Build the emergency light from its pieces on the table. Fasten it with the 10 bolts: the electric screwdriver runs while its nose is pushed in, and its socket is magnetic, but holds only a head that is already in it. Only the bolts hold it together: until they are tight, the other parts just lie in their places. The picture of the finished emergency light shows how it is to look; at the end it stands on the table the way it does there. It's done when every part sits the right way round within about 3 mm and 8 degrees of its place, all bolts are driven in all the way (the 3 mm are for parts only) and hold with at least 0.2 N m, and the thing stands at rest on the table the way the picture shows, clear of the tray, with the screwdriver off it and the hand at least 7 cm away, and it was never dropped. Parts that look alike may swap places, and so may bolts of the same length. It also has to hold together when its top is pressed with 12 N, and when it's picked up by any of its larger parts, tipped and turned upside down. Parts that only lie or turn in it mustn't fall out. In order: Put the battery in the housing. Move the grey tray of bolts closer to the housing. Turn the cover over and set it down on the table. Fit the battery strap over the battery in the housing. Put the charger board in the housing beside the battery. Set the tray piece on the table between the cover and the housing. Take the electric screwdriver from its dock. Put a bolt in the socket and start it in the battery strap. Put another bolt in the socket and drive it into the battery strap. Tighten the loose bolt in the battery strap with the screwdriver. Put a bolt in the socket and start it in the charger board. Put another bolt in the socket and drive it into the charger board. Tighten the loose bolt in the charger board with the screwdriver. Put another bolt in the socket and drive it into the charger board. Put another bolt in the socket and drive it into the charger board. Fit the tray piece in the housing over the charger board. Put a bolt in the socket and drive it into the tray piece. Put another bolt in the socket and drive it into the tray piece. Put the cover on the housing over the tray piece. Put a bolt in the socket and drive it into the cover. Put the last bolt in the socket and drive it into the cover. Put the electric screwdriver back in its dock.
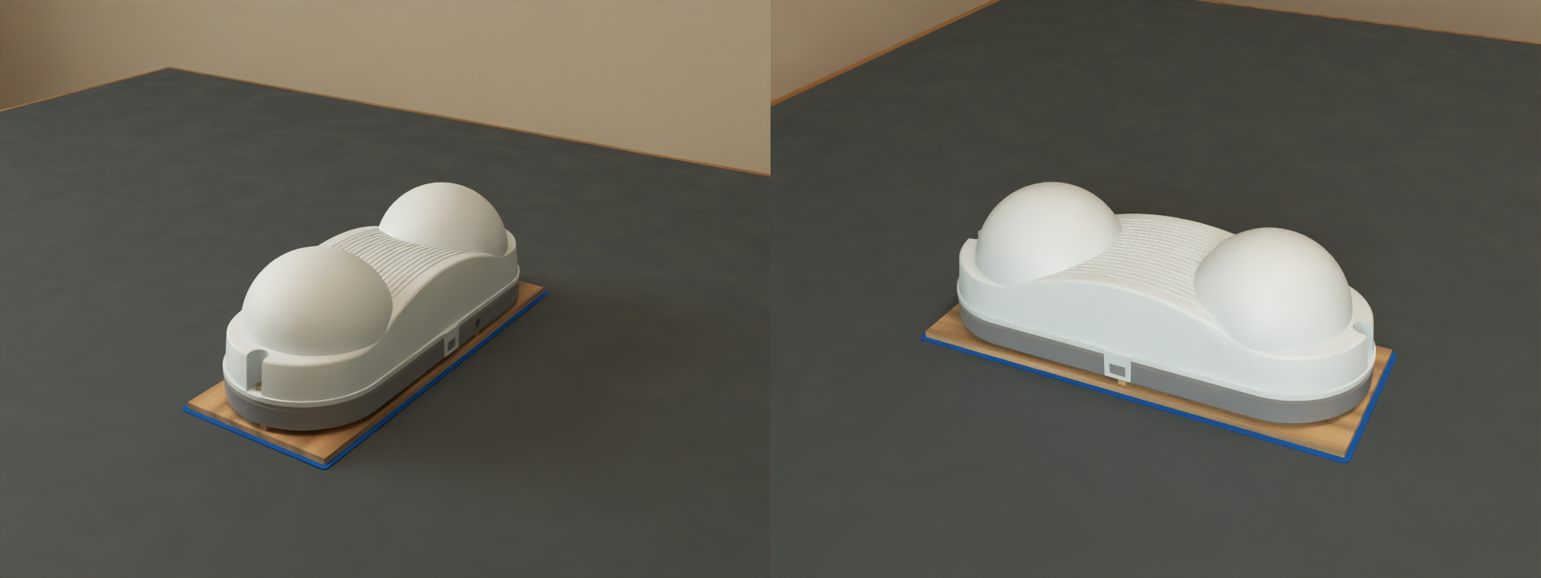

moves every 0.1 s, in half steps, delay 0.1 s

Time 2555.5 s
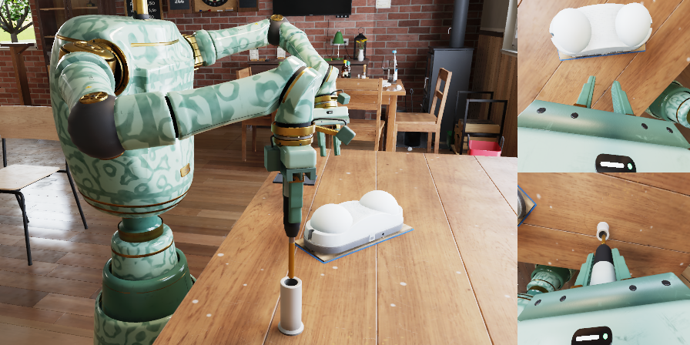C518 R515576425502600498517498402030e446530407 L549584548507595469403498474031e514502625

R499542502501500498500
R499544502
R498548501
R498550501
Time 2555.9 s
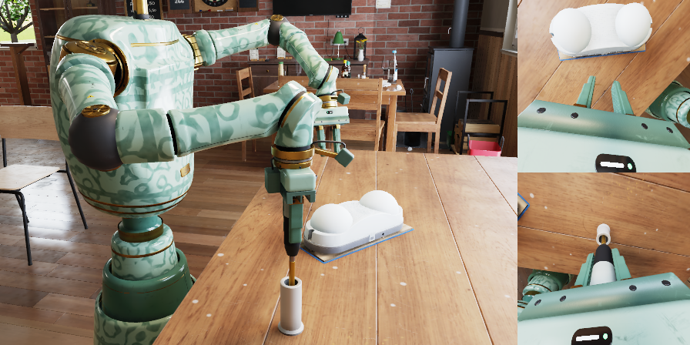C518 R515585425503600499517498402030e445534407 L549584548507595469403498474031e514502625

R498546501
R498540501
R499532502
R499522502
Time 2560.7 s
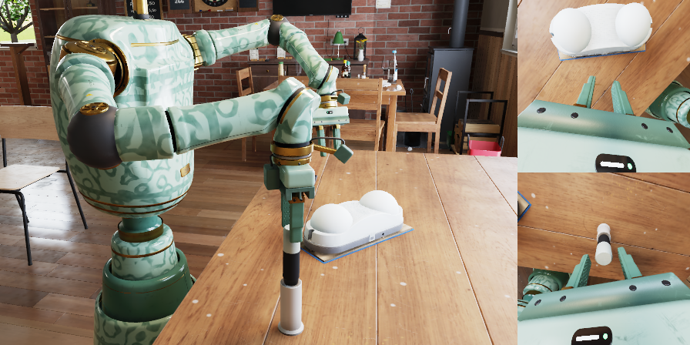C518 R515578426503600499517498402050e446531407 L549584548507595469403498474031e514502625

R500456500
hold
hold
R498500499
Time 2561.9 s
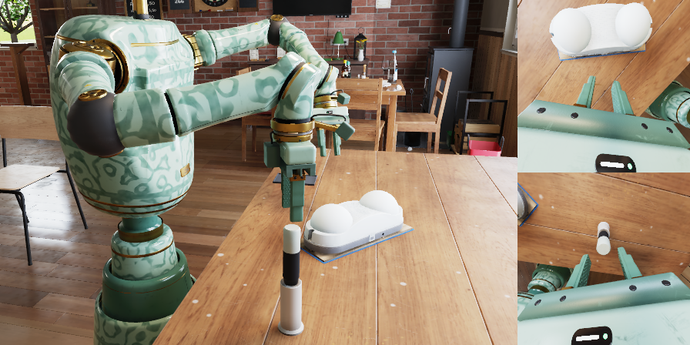C518 R515573425503600499517498402050e446528406 L549584548507595469403498474031e514502625

done
